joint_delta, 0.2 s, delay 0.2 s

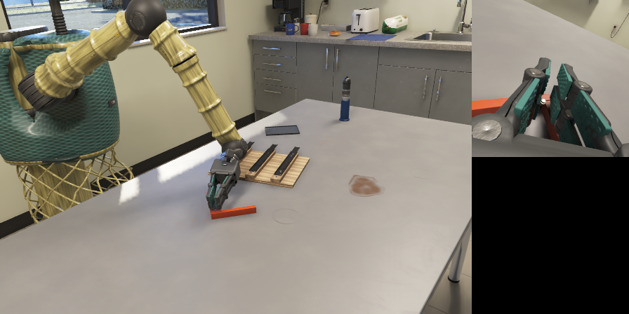R joints 121 10 2 97 -87 -82 -24, 734 -506 816, -10 -96 -26, -99 11 1, 13. Torso joints 523. Base. Camera 975 -1404 1374, -17 89 -42, 99 16 -6

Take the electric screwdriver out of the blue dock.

R539500499514505494476500 B500500500
